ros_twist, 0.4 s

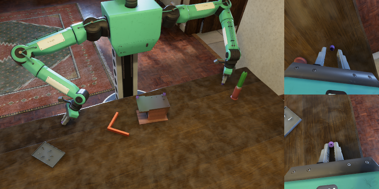R 362 -531 18, 0 -62 -79, -100 0 0, 15. L 389 561 46, 0 -1 -100, -77 63 0, 32. Camera 1303 -425 1096, -65 27 -71, 36 93 2

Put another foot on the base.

right_twist: {linear: {x: 0.000, y: -0.005, z: 0.009}, angular: {x: 0.36, y: 0.00, z: 0.00}}
right_gripper: {position: 0.010}
left_twist: {linear: {x: 0.000, y: 0.000, z: 0.000}, angular: {x: 0.00, y: 0.00, z: 0.00}}
left_gripper: {position: 0.032}
